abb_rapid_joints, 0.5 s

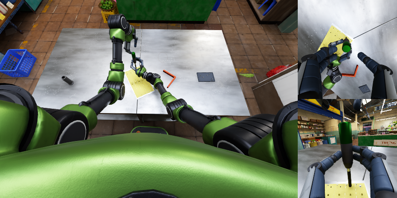R joints -24 24 46 114 -53 -36, 692 154 888, 85 50 13, 51 -86 2, 22, tips 0 -20 144, 12 19 145, -12 19 145. L joints -3 35 90 17 -87 158, 701 160 1000, 4 0 -100, 87 -49 3, 50, tips 0 34 145, 12 -33 146, -12 -33 146. Torso joints 597. Base. Camera 91 4 1577, 36 2 -93, 6 -100 0
T_ROB_R: MoveAbsJ [-23.9,24.2,46.0,113.7,-52.6,-36.0], vmax, fine, tool0;
T_ROB_R: g_MoveTo 22.3;
T_ROB_R: Set_thumb [0.0,-20.3,143.8];
T_ROB_R: Set_index [11.5,18.9,145.5];
T_ROB_R: Set_middle [-11.5,19.3,145.5];
T_ROB_L: MoveAbsJ [-2.8,35.3,90.1,16.6,-86.5,158.0], vmax, fine, tool0;
T_ROB_L: g_MoveTo 50.0;
T_ROB_L: Set_thumb [0.0,34.4,145.1];
T_ROB_L: Set_index [11.5,-32.7,146.0];
T_ROB_L: Set_middle [-11.5,-32.8,146.4];
Set_torso [597.1];
Set_base [0.0,0.0,0.0];

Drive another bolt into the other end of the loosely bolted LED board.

T_ROB_R: g_MoveTo 7.4;
T_ROB_R: Set_thumb [0.0,-3.6,137.5];
T_ROB_R: Set_index [11.5,5.6,141.1];
T_ROB_R: Set_middle [-11.5,4.6,139.7];
T_ROB_L: MoveAbsJ [-2.9,33.2,85.3,16.6,-81.6,156.5], vmax, fine, tool0;
T_ROB_L: g_MoveTo 50.2;
T_ROB_L: Set_thumb [0.0,34.6,145.1];
T_ROB_L: Set_index [11.5,-33.0,146.0];
T_ROB_L: Set_middle [-11.5,-32.6,146.5];
